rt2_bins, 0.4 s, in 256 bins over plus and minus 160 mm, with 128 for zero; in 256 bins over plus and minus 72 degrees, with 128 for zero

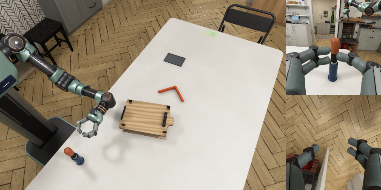R 407 -733 263, 0 2 -100, 94 34 1, 62, tips 0 -40 146, 12 39 147, -12 38 146. L 569 68 198, 0 -100 -1, -100 0 0, 11, tips 0 15 130, 12 -13 131, -12 -13 131. Base. Camera 1063 -61 1088, -32 46 -83, 86 51 -5

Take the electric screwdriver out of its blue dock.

0 128 128 128 128 128 128 129 128 128 128 128 128 128 128 128 128 128 128 128 128 128 128 234 128 128 128 128 128 128 128 128 128 126 120 128
